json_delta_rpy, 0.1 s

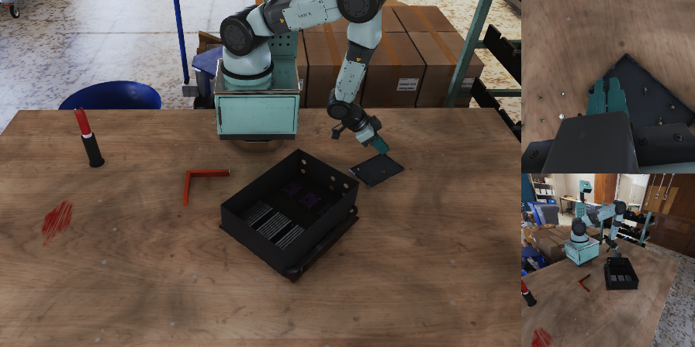R 144 396 59, 4 69 -72, 100 -6 0, 6. Camera 1176 1 897, -74 1 -67, 1 100 0

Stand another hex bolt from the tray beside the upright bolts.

{"arm": {"position": {"x": -12.2, "y": 2.8, "z": 4.1}, "rotation": {"roll": -3.7, "pitch": -0.2, "yaw": 0.7}, "grip": 0.03}}
